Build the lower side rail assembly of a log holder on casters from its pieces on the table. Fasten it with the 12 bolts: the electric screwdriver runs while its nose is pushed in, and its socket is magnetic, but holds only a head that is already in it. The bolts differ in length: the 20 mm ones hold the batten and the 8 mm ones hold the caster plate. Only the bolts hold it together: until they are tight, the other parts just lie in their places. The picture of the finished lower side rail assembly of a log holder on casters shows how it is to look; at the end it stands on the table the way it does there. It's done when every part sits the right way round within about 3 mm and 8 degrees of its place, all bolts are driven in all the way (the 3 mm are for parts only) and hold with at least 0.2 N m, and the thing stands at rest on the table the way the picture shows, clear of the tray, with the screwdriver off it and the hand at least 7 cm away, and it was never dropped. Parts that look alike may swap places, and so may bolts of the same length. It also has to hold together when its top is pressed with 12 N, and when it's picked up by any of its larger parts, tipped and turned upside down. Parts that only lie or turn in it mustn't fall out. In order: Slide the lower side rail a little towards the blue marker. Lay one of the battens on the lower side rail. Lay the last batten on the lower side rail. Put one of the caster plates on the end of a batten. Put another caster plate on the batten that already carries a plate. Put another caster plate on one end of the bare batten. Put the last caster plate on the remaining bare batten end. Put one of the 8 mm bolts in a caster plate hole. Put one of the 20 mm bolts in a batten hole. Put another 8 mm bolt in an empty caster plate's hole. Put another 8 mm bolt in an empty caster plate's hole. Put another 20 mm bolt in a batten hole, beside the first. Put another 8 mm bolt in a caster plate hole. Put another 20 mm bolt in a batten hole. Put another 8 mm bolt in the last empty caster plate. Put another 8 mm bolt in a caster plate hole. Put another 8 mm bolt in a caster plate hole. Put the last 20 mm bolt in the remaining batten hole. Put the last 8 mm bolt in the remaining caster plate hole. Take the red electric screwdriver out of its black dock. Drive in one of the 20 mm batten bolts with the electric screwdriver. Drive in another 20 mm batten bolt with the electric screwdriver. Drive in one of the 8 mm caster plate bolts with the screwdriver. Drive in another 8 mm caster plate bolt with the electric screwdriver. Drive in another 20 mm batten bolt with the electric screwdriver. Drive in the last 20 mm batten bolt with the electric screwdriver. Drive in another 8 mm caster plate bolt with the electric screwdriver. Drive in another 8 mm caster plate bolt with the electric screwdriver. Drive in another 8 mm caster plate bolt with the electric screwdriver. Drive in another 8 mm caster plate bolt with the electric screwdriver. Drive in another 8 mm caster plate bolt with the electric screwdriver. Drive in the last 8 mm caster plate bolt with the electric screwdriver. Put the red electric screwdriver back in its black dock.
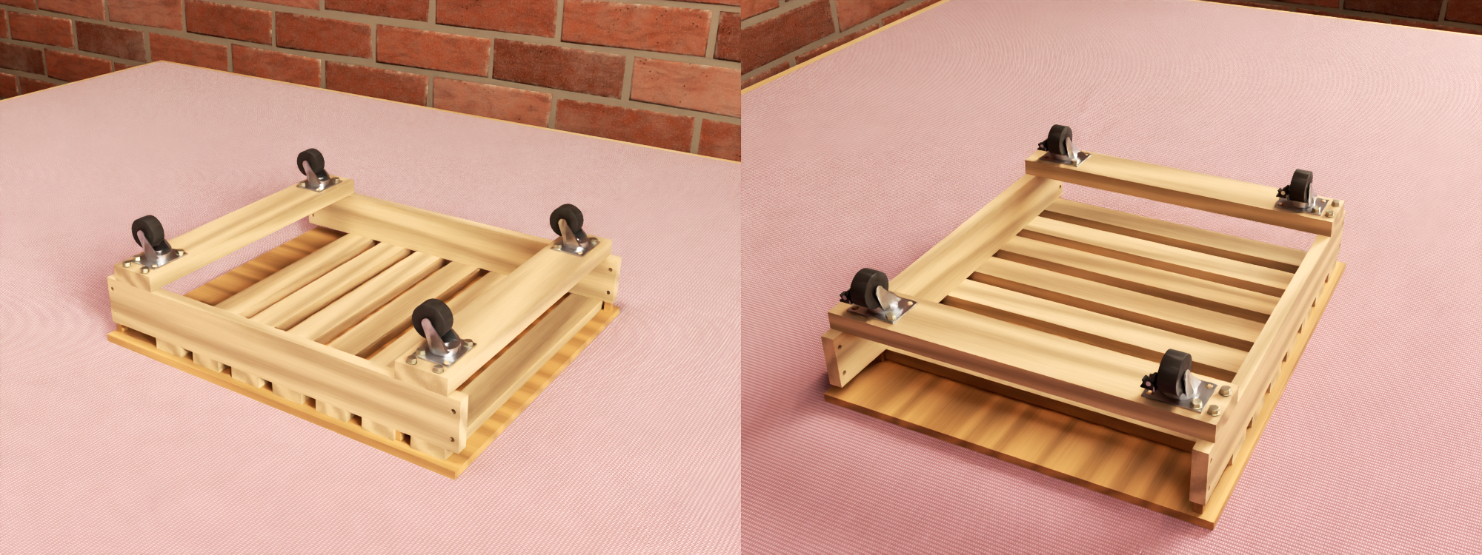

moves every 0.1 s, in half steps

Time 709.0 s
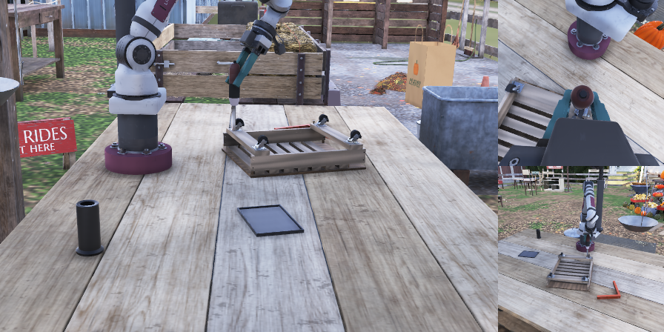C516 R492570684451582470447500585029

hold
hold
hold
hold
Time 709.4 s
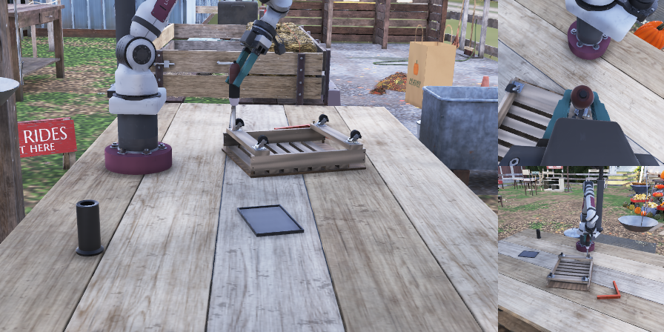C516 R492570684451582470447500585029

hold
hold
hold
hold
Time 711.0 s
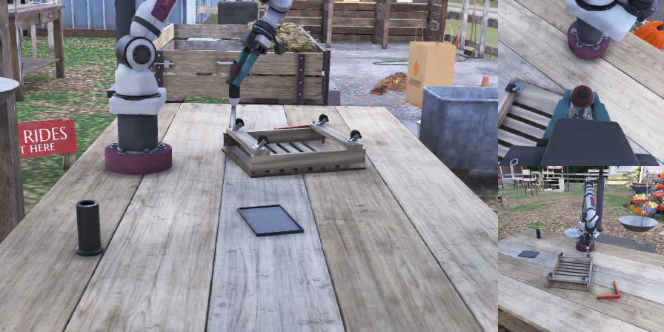C516 R492570684451582470447500585029

hold
hold
hold
hold
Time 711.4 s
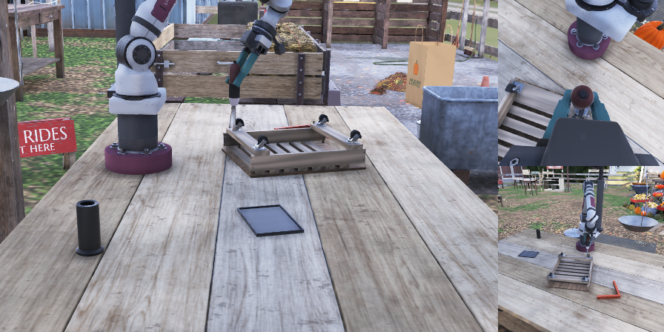C516 R492570684451582470447500585029

hold
hold
hold
hold
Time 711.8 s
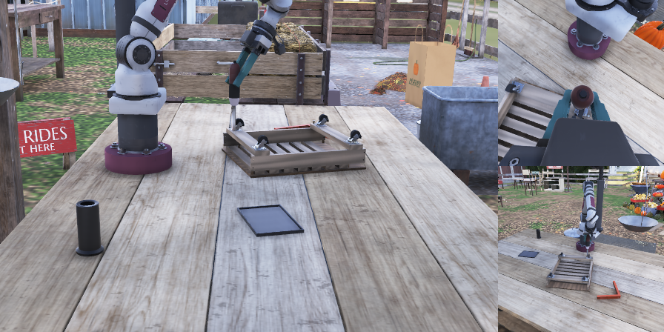C516 R492570684451582470447500585029

hold
hold
hold
R491486496504500491500
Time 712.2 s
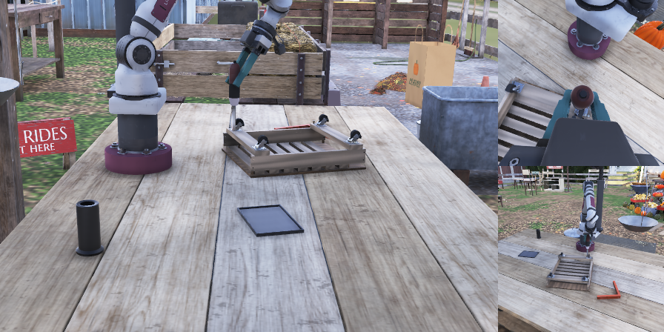C516 R492570684451582470447500585029

R478446487511500478500
R476428486513500478500
R490440493508496488500
R516464499502484496500
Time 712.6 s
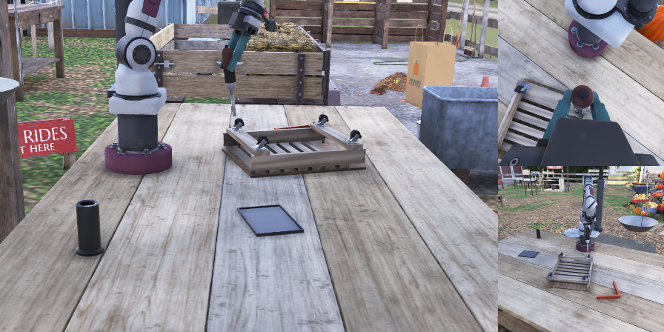C516 R488558682463590476446500584029

R547478505504464495500
R573488511506446492500
R587496518507436490500
R593502524506432492500
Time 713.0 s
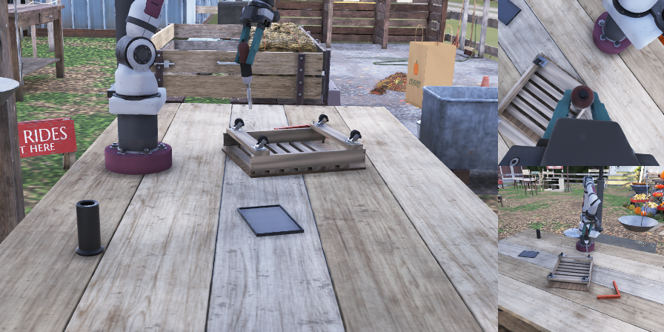C516 R502555684477592468420500560029

R594502526504430493500
R595502529500430491500
R595502533500430491500
R593502537496428494500
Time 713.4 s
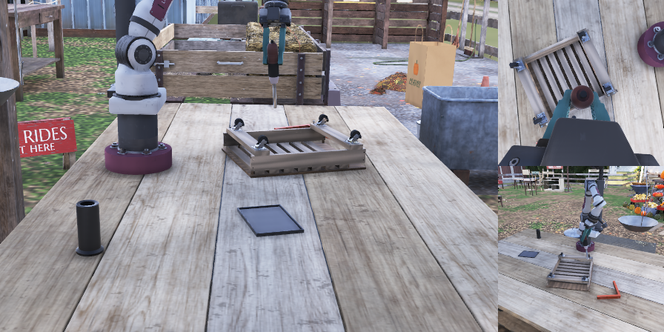C516 R519556689495593463402503520029

R592504539492428494500
R589504541490430493500
R584504546490430493500
R582504551486430493500
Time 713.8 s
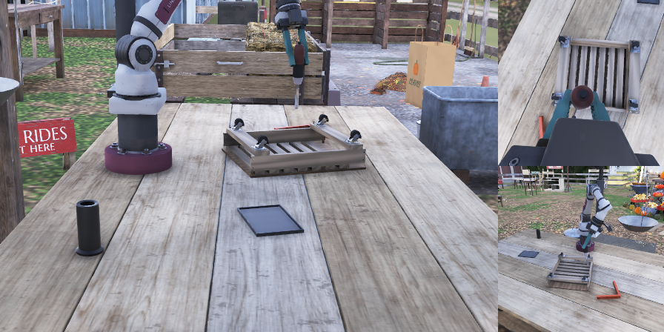C516 R540558699521590462407506463029

R577504556483430494500
R569508559480434495500
R558514553481442493500
R542520541487458496500
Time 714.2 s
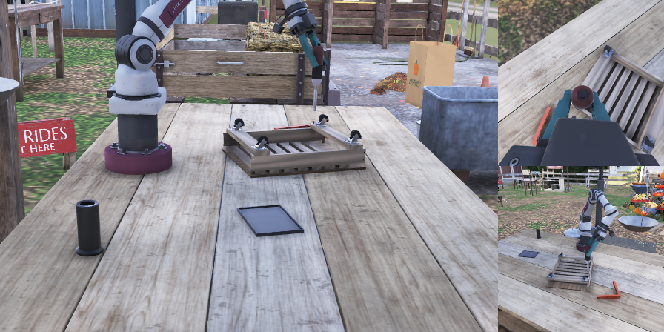C516 R555560710542583464434501425029

R520524523495478497500
R506518510
R501508503
hold
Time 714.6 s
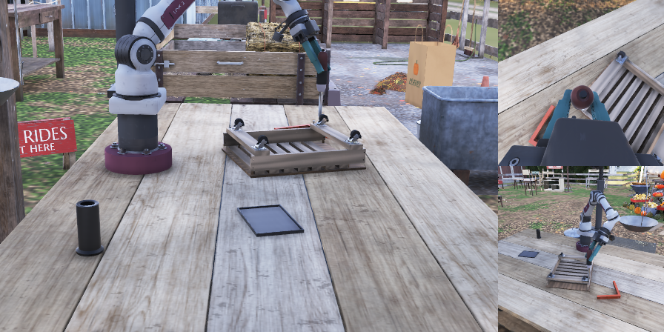C516 R557564713546582466441500419029

hold
hold
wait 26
R500502500
R500506500
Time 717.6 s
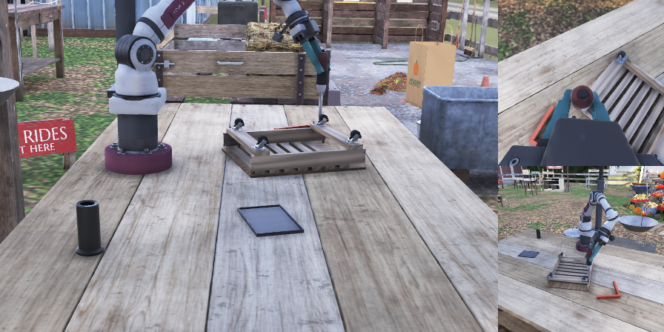C516 R557564713546582466441500419029

R500508500
R500506500
R498506499
R498506499
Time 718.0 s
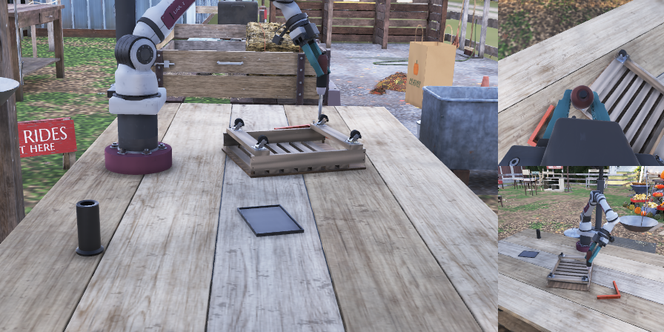C516 R557566713546582466441500419029

R500506500
R500506500
R500506500
R500508500
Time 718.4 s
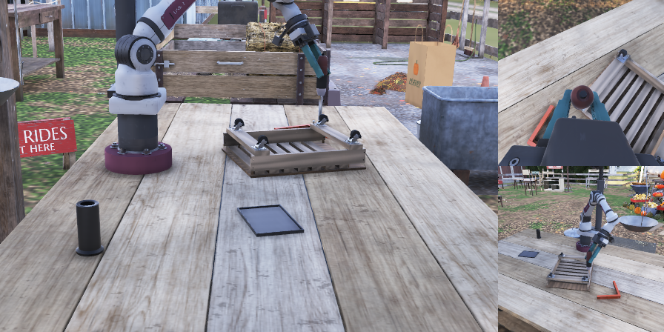C516 R557567713547582466441500419029

hold
hold
R500508500
R500510500
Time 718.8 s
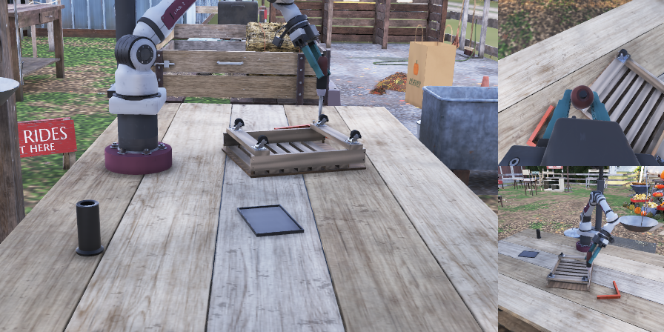C516 R557567713547582466441500419029

R500510500
hold
hold
R500506500
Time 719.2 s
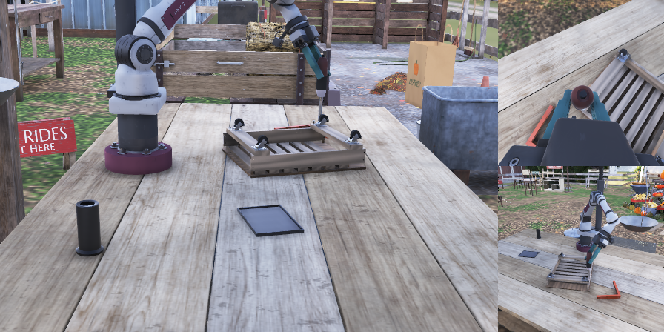C516 R557568713546582466441500419029

hold
hold
hold
hold
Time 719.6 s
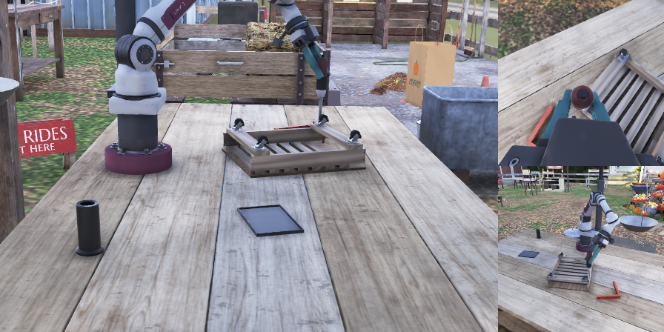C516 R557568713546582466441500419029

hold
hold
hold
hold
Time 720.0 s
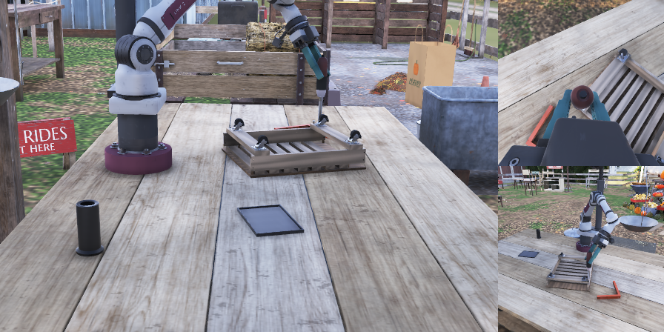C516 R557568713546582466441500419029

hold
hold
hold
hold
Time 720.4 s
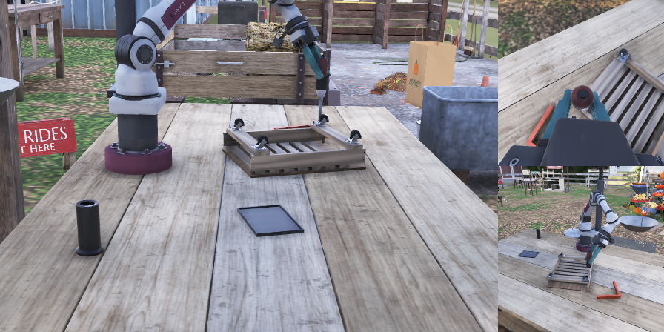C516 R557568713546582466441500419029

hold
R500506500
R500508500
hold
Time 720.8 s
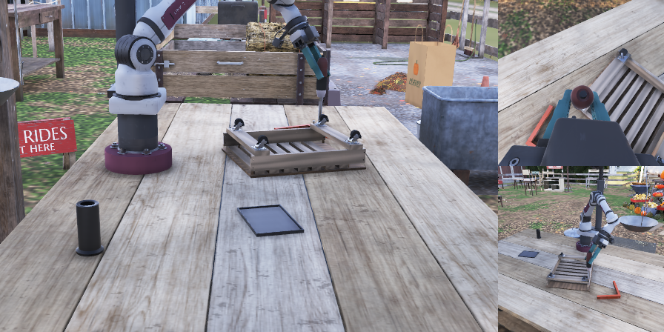C516 R557568713546582466441500419029

R500508500
hold
R500508500
R500508500
